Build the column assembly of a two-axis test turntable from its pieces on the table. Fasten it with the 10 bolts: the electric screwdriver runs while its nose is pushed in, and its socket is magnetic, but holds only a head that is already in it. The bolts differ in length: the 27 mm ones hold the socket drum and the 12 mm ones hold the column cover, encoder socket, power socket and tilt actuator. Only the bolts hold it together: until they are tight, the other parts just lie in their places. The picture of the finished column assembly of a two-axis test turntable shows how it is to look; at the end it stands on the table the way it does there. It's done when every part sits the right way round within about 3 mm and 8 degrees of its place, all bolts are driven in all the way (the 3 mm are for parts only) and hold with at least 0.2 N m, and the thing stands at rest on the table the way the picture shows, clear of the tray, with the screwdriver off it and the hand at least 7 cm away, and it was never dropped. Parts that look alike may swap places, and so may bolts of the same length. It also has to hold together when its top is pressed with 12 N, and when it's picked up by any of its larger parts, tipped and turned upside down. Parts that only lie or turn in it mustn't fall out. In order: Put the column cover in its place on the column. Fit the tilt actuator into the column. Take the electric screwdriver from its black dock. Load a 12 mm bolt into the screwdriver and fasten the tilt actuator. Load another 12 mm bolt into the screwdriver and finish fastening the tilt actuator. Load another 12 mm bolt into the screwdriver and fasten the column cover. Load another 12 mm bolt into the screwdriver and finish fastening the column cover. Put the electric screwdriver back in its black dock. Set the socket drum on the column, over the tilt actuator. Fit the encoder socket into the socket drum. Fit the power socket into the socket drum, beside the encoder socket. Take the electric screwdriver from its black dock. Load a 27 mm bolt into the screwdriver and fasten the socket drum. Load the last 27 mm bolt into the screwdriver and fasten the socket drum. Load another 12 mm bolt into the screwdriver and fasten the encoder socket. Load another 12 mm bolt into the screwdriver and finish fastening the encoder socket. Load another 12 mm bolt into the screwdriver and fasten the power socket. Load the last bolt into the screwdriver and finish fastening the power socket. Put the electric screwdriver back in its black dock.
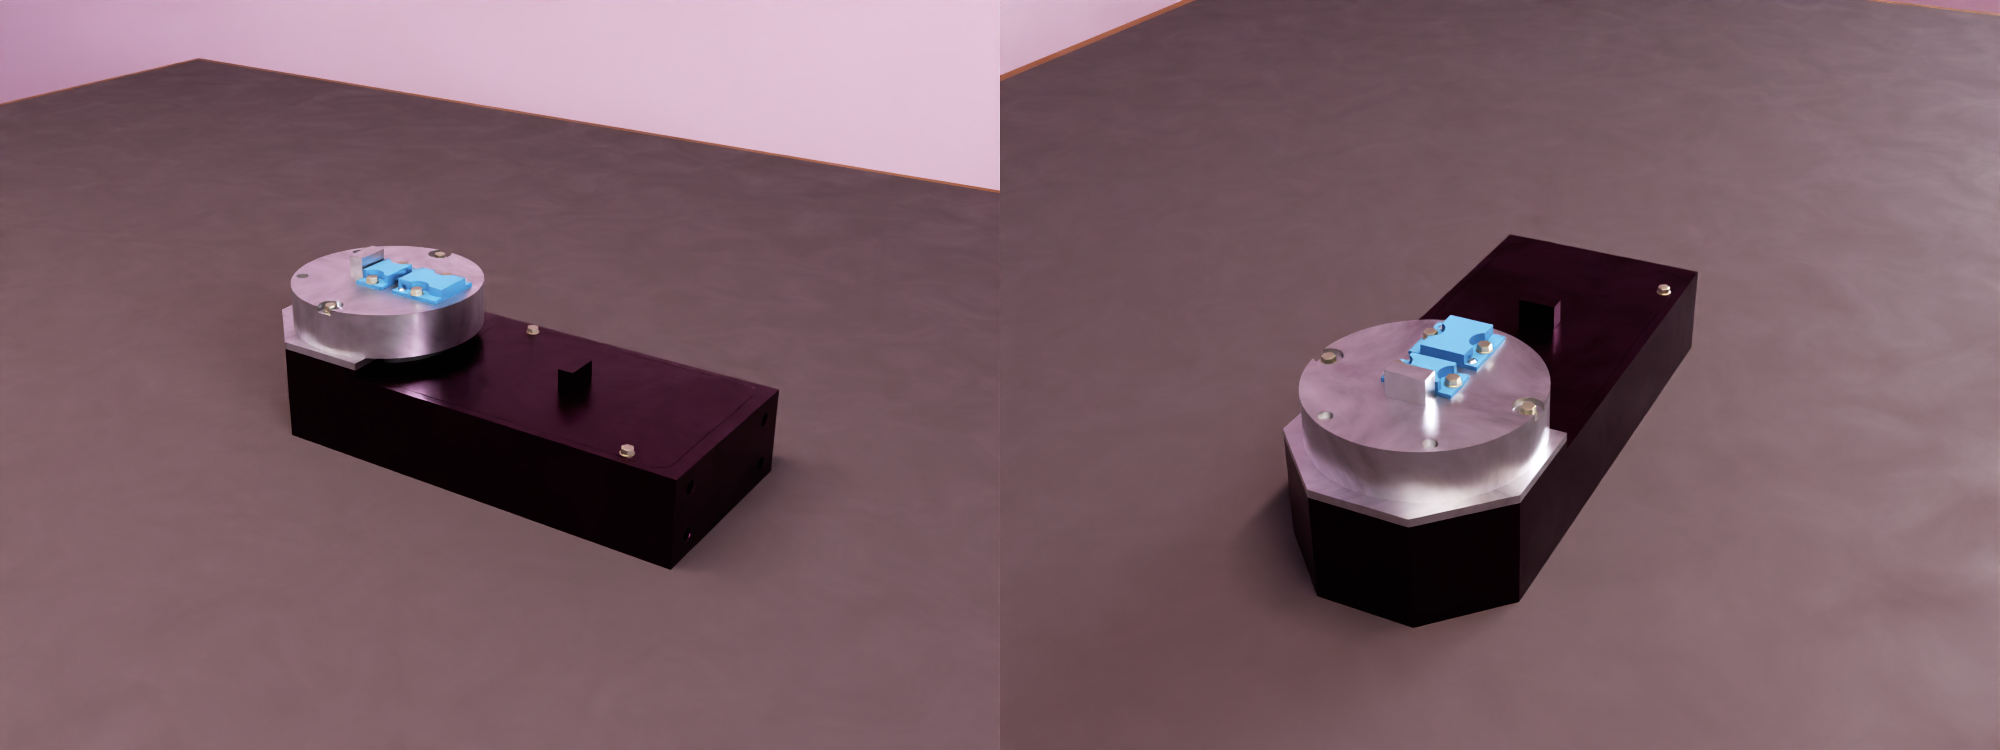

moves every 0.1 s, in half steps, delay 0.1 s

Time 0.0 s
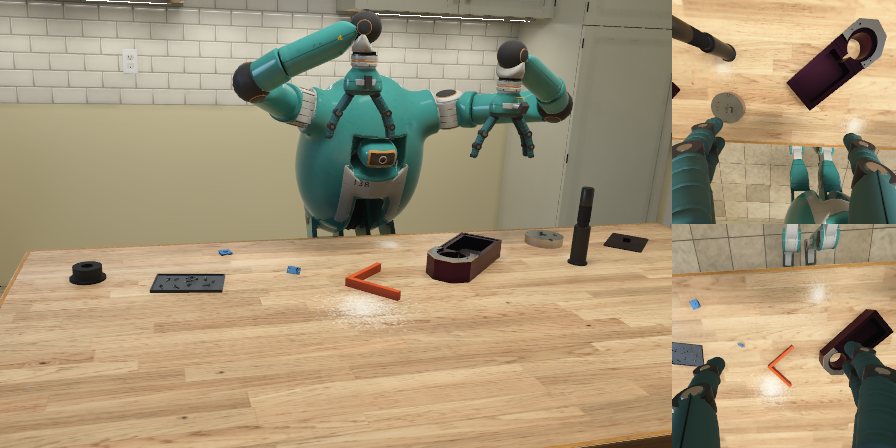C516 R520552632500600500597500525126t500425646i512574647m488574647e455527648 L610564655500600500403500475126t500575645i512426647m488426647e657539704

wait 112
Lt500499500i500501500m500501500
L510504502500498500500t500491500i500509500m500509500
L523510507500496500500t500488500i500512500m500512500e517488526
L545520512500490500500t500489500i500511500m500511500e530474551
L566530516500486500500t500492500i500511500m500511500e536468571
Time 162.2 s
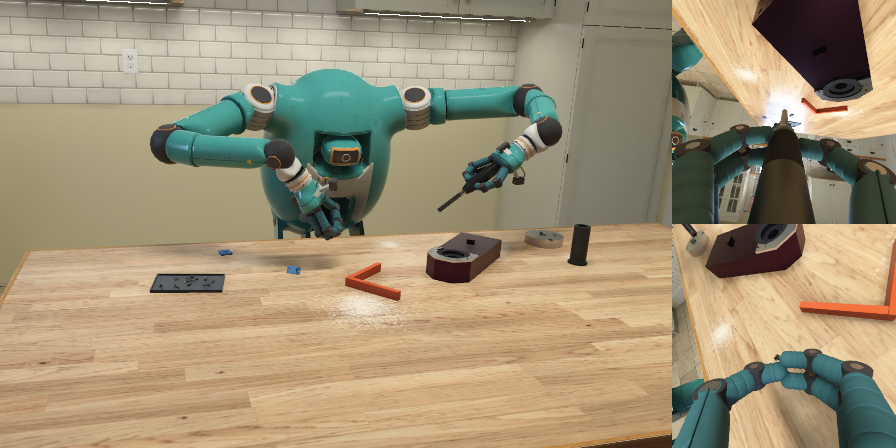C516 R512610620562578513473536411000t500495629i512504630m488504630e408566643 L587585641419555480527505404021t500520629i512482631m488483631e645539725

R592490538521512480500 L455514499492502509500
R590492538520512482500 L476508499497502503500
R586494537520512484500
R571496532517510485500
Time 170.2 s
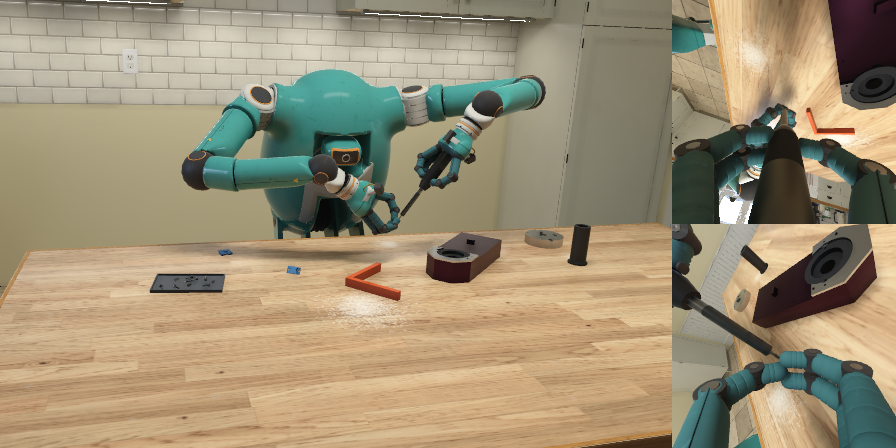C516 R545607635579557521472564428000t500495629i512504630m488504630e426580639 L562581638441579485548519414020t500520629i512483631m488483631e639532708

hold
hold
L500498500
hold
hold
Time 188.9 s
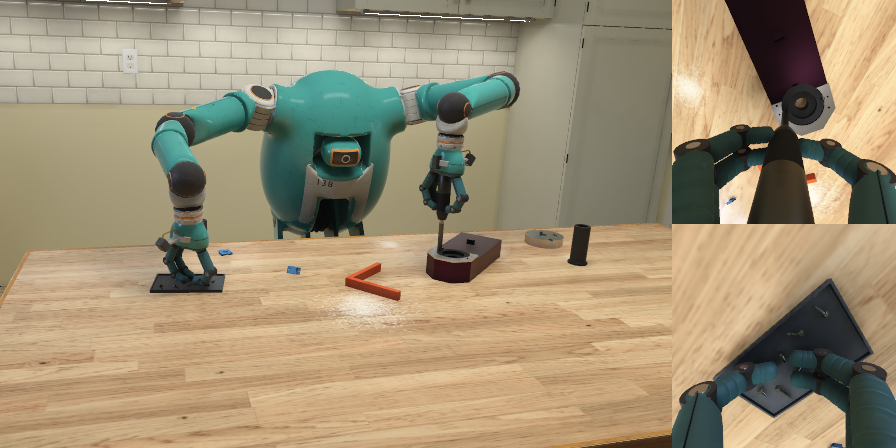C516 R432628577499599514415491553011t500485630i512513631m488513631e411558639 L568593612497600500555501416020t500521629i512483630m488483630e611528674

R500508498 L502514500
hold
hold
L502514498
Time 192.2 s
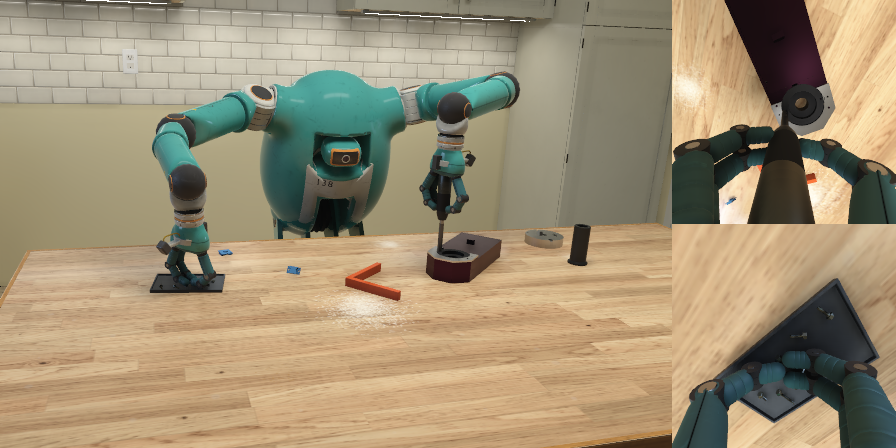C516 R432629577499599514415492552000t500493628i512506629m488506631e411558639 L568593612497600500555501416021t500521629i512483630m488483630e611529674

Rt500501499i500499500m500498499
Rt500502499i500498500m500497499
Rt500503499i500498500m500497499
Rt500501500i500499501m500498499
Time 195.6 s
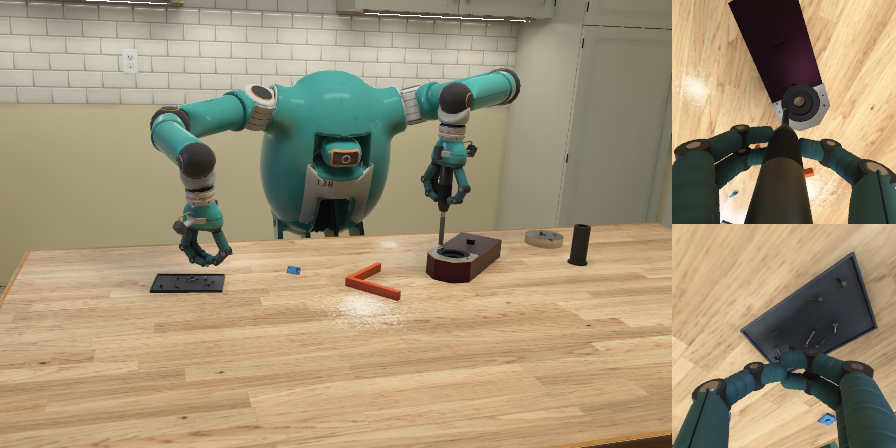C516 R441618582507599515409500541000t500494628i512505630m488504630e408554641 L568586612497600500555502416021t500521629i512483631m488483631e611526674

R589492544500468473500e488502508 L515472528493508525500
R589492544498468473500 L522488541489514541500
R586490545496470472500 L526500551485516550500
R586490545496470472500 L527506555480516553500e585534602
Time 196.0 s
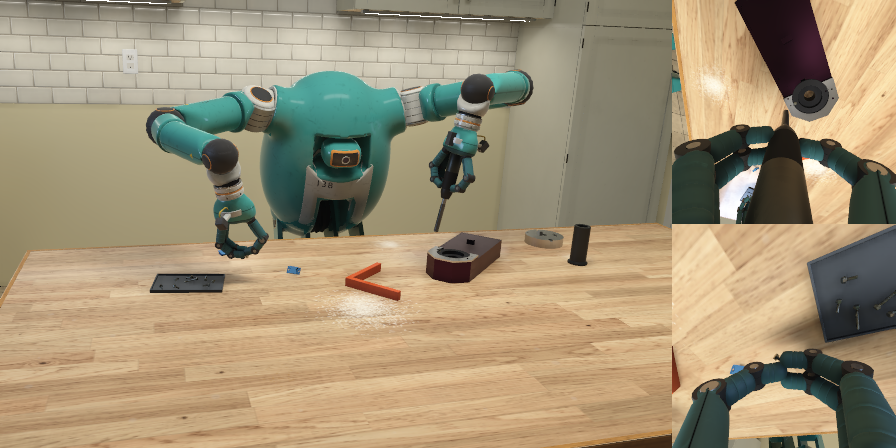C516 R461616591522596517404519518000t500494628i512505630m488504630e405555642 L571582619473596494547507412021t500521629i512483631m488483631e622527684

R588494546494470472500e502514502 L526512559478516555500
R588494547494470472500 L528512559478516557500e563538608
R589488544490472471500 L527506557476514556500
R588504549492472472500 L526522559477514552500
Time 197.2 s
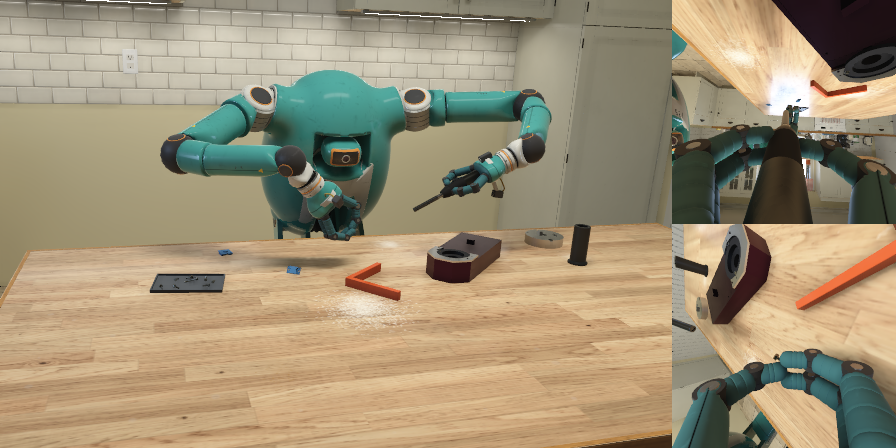C516 R521610622565573520443565450000t500494628i512505630m488504630e413571641 L576587641413544479523500403020t500521629i512483631m488483631e645542724

R585494545480480471500
R581494542479482473500e538532496
R568494535482486478500
R550496525487490483500
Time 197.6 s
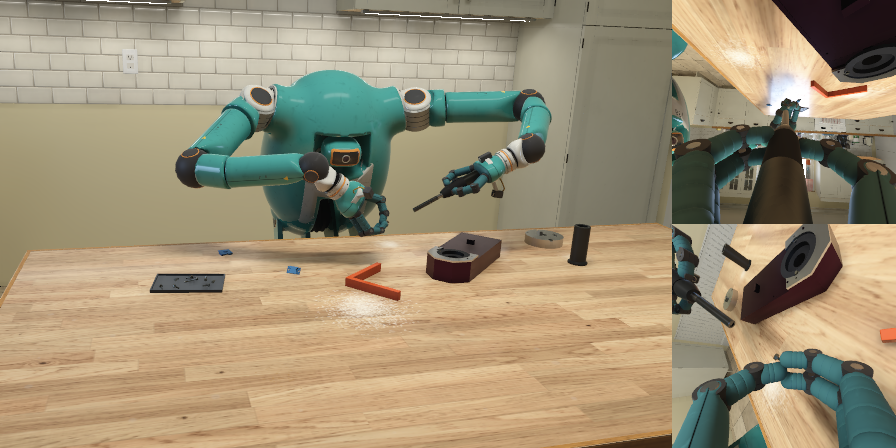C516 R539608631576561521465565433000t500494628i512504630m488504630e422579639 L576588641413544479523500403020t500521629i512483631m488483631e645542723

R530498515492494490500
R511500506
R502500502498500498500
hold
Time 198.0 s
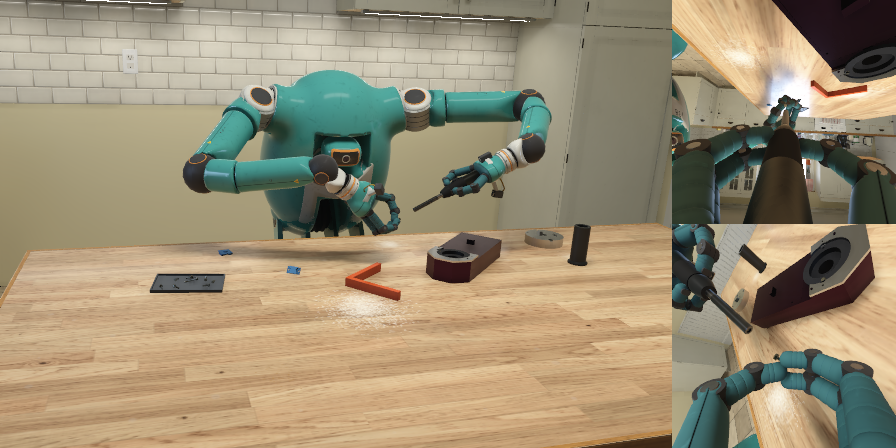C516 R545607634579558521472564428000t500494628i512504630m488504630e427582639 L576587641413544479523500403020t500521629i512483631m488483631e645542723

hold
hold
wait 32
L498500500498502500500
L494504499494504499500
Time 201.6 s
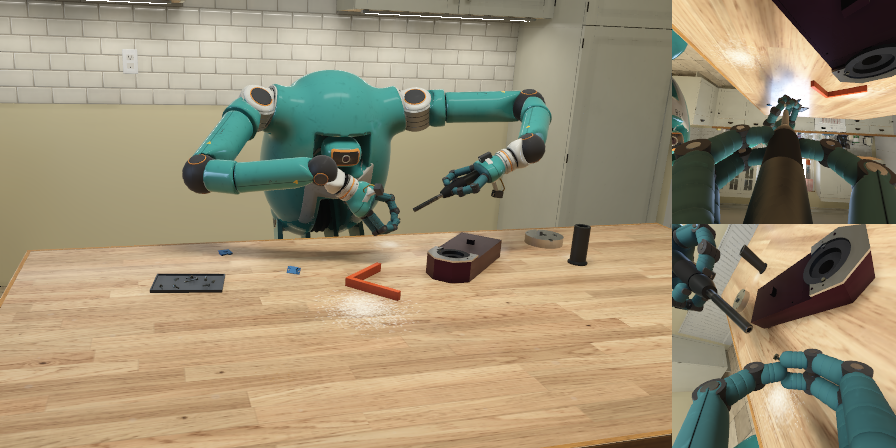C516 R545607634579557520472564428000t500494628i512504630m488504630e426582639 L576588641413544479523500403020t500521629i512483631m488483631e645542723

L487510495488508497500
L481514494480512496500
L479514493479514493500
L480512496483512494500
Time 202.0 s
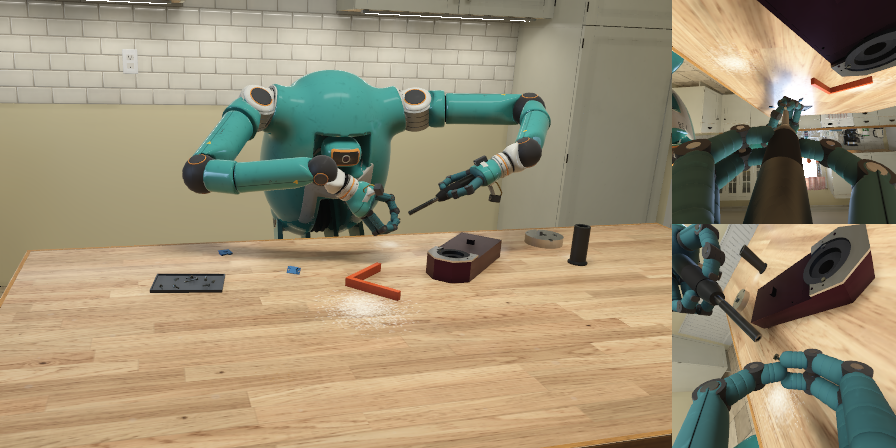C516 R545607634579557520472564428000t500494628i512504630m488504630e426582639 L573590640412544481516489402020t500521629i512483631m488483631e644545721

L483508494488506497500
L488506497
L492504498
R500498500 L494504499
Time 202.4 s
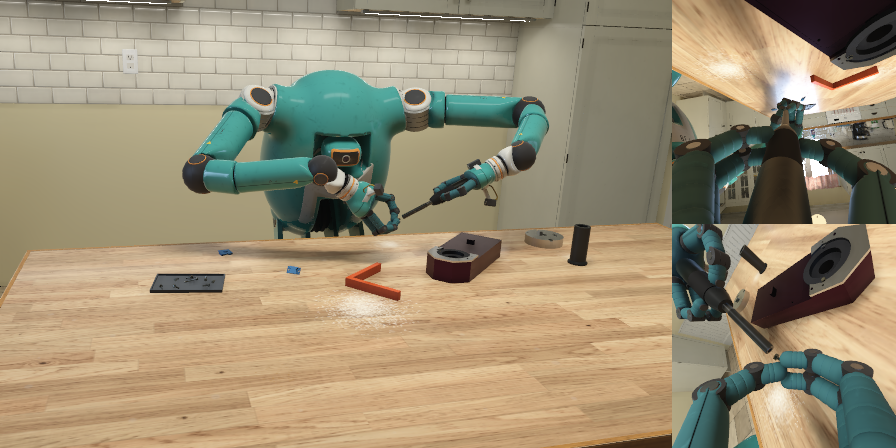C516 R545607634579557520472564428000t500494628i512504630m488504630e426582639 L570592639412544481512482402020t500521629i512483631m488483631e644547719

L496502499
L498502500t500487494
L498500500
L496498499500500498500
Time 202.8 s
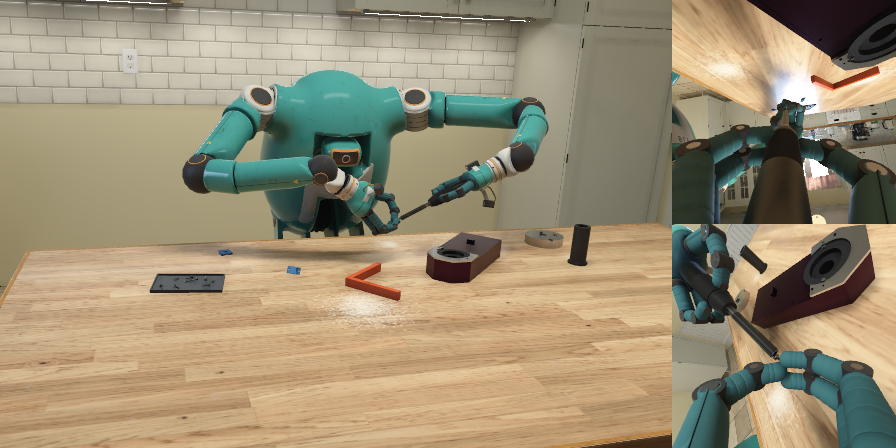C516 R545607634579557520472564428000t500494628i512504630m488504630e426582639 L569593639412544481512482402020t500521629i512483631m488483631e644548718

L494494499501502496500
L494490499502500492500
L491484496503500486500
L486478497507500477500
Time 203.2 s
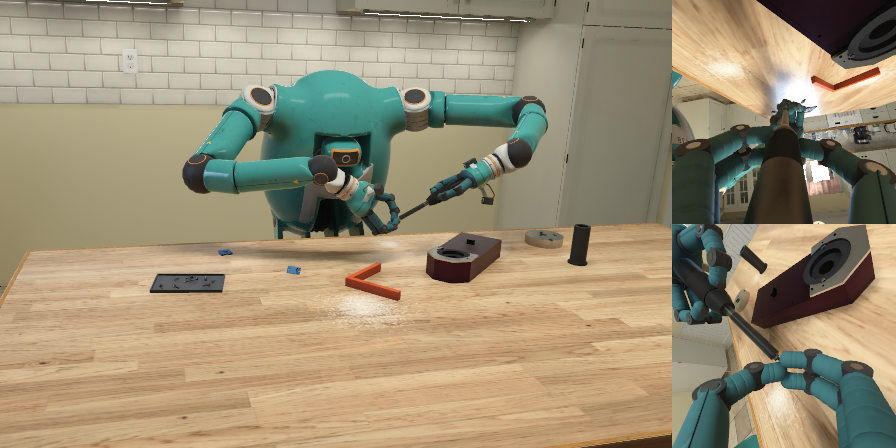C516 R545607634579557520472564428000t500494628i512504630m488504630e426582639 L568592639414549482511482402020t500521629i512483631m488483631e644546718

L482474498510498472500
L480474496513494470500
L481478494511498468500
L481480494501510467500
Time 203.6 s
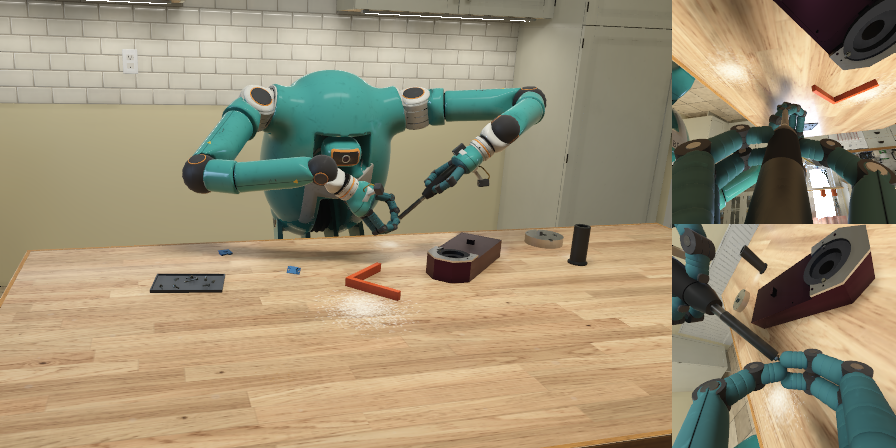C516 R545607634579557520472564428000t500494628i512504630m488504630e426582639 L564587638427567485510488401020t500521629i512483631m488483631e642539713

L480482496498512471500
L484486497507498477500i500513493
L488490497512488484500
L494496499506494493500
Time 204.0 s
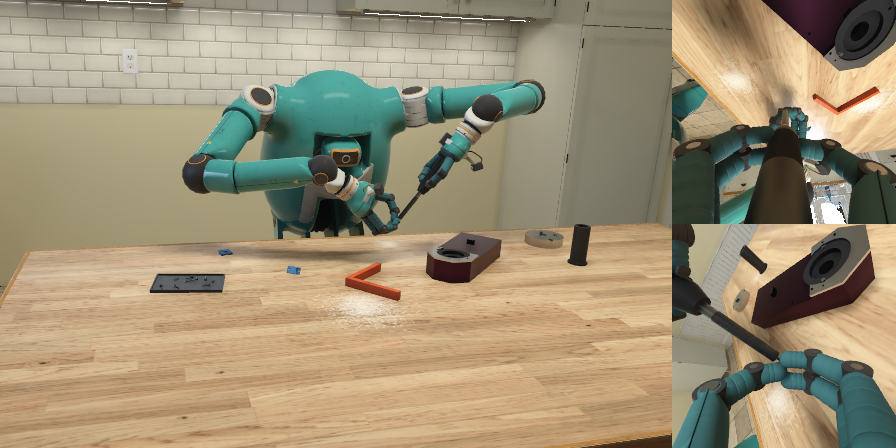C516 R545607634579557520472564428000t500494628i512505630m488504630e426582639 L561584637442580489505490401020t500521629i512483631m488483631e638534705

L500500500498502498500
L504498501498504500500
L504492501
L506488501
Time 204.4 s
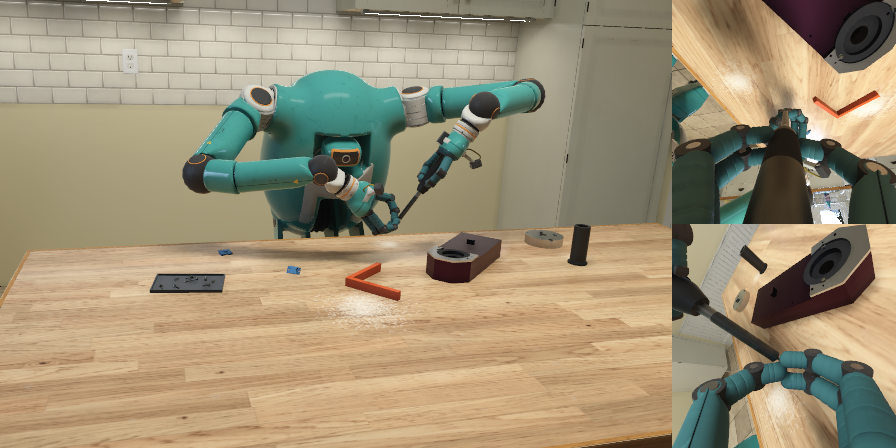C516 R545607634579557520472564428000t500494628i512505630m488504630e426582639 L561584637443582489505490401020t500521629i512483631m488483631e637533704

L510484502
L514478503
L514480503
L508488502
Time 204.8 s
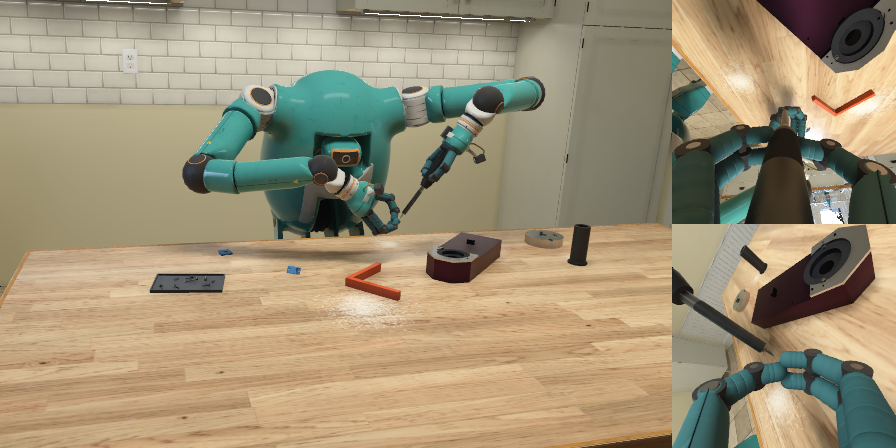C516 R545607634579557520472564428000t500494628i512504630m488504630e426582639 L563580637443582489505490401020t500521629i512483631m488483631e638532705

hold
hold
hold
hold
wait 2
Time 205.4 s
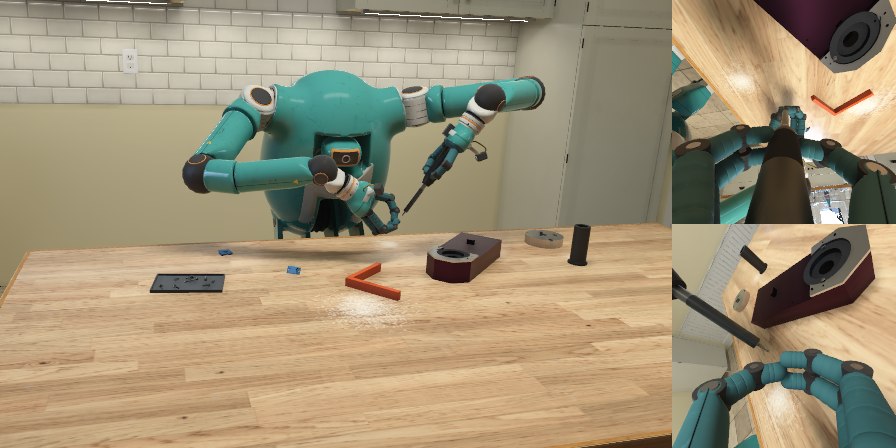C516 R545607634579557520472564428000t500494628i512504630m488504630e426582639 L563579637443582489505490401020t500521629i512483631m488483631e638532706

hold
hold
hold
hold
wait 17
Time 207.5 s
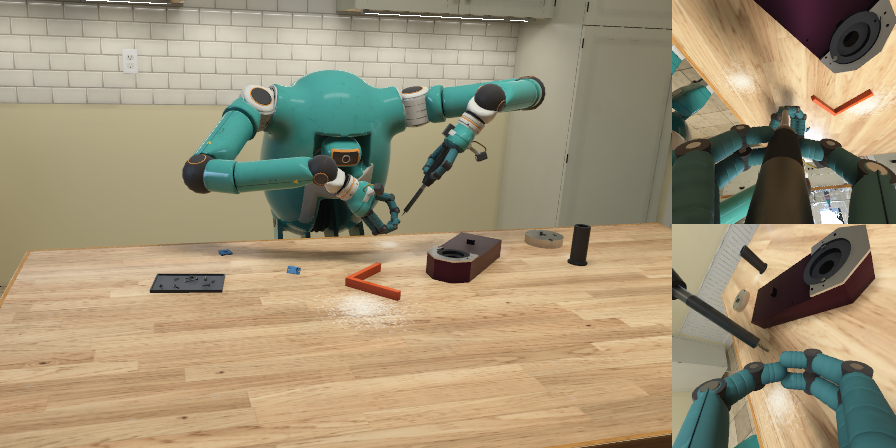C516 R545607634579557520472564428000t500494628i512504630m488504630e426582639 L563579637443582489505490401020t500521629i512483631m488483631e638532706

hold
hold
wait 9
R496498499t500500499m500499500 L502498498
R488494497t500497500i500504500m500504500 L507494495501500496500
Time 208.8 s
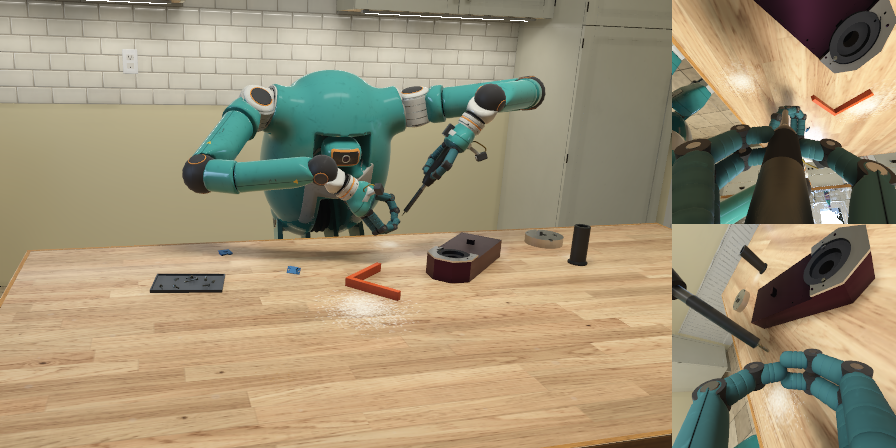C516 R545607634579557520472564428000t500494628i512504630m488504630e426582639 L563579637443582489505490401020t500521629i512483631m488483631e638532706

R475488491500500502500t500493501i500508501m500508501 L514492481502500490500
R460482485501502504500t500492502i500509501m500509501 L525492460504500480500
R444486476504502511500t500494501 L531496441508500471500
R429496466506504518500i500503500 L534500426510500463500e447478421
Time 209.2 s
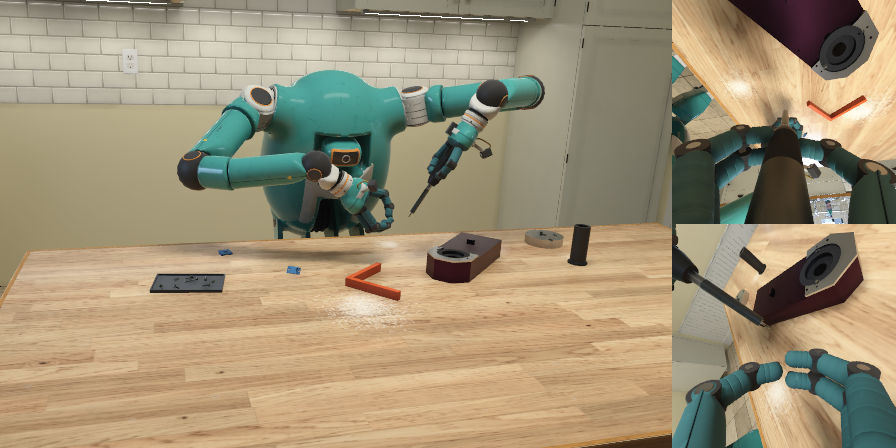C516 R540605632579559520471564429004t500489629i512511630m488510631e422580640 L567578633450586491504492400020t500521629i512483631m488483631e636531702

R421504459507506524500 L538502416511500457500
R416510453507508526500 L539502414509500457500
R414516453506508528500 L535510422509500459500
R414512451506508530500 L532508427508500463500
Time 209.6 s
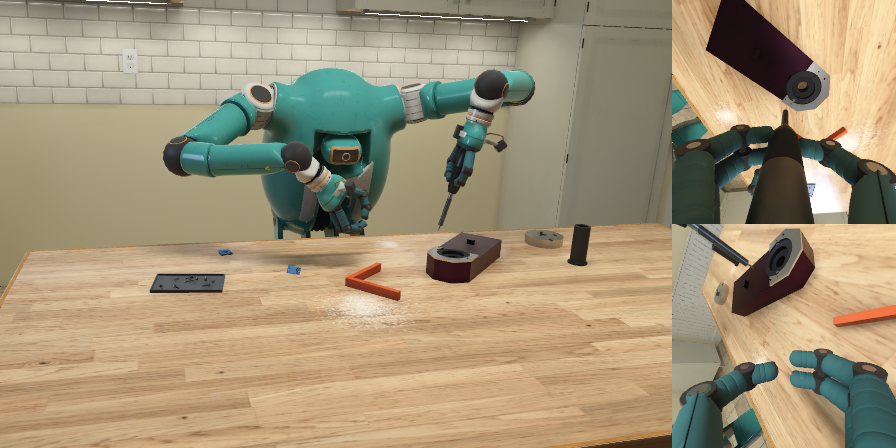C516 R522606624569570520457561433010t500486629i512513631m488513631e414571641 L576579616476597499502499400020t500521629i512483631m488483631e622527684

R416512451506508530500 L526514444506500471500
R416512451504510528500 L515520466502500482500
R416512451504512528500 L508524483500500490500
R418512452504510529500 L503526497
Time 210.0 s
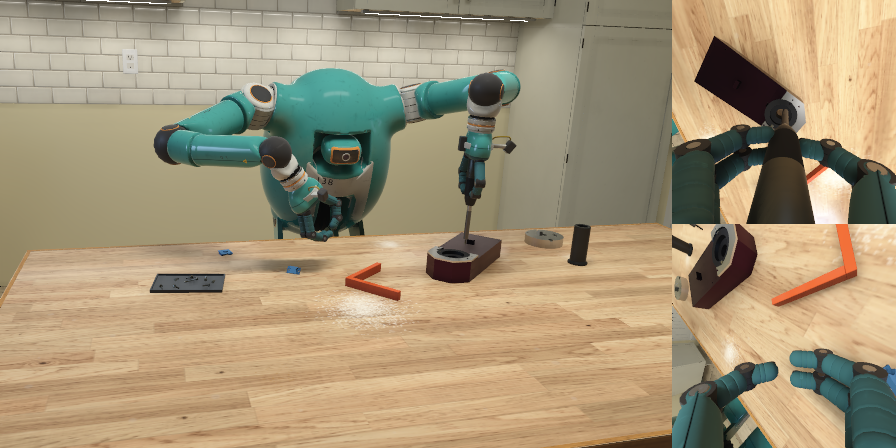C516 R503609613554582519440553439010t500486629i512513631m488513631e409564642 L582582604497600504503504400020t500521629i512483631m488484631e608527672

R416512451502510529500 L500524500
R416512453502512529500 L502516500
R416514453502512529500 L500508500
R416514453500512529500
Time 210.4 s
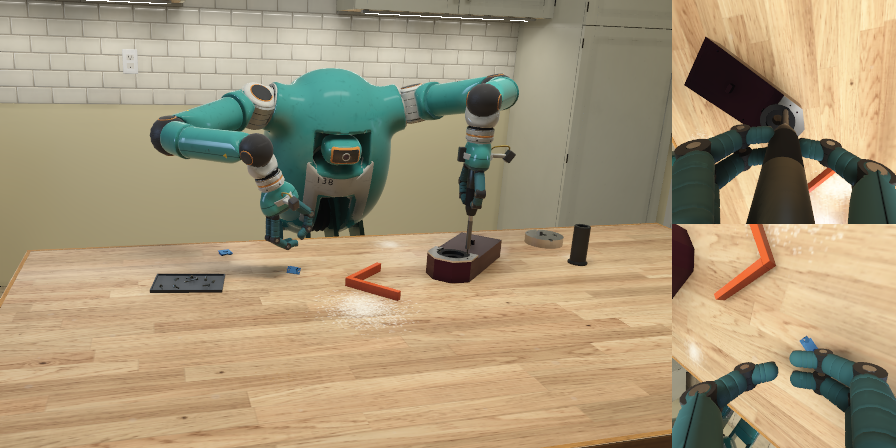C516 R484612602536592517425540446010t500486629i512514631m488513631e407559642 L582587603499600504503504400020t500521629i512483631m488484631e608530671

R414514453498512528500
R418514454498512528500e504482493 L500498500
R418514452498514528500
R416512451498514528500
